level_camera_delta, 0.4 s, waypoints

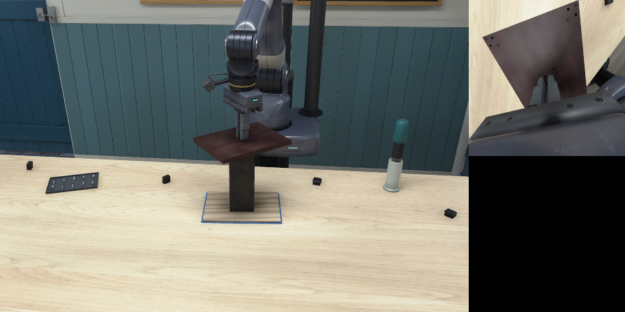R 17 428 1031, 0 100 1, -53 -1 85, 7. Base. Camera 649, 0 43 90, 100 1 0

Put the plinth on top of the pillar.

R501500498500533500493 B500500500
